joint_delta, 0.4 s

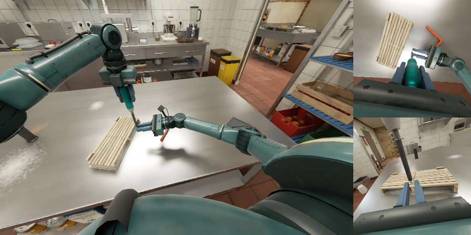R joints 46 30 -63 75 139 -35 89, 553 2 98, 27 95 -16, 96 -27 0, 14. L joints 94 4 -74 57 84 -105 37, 555 12 273, 1 0 -100, -27 -96 0, 35. Torso joints 359. Base. Head -21 42. Camera 108 -30 534, 69 -26 -67, -35 -93 0

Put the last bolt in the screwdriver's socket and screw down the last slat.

R501499499501499502502499 L501500500500500499500465 B500500500
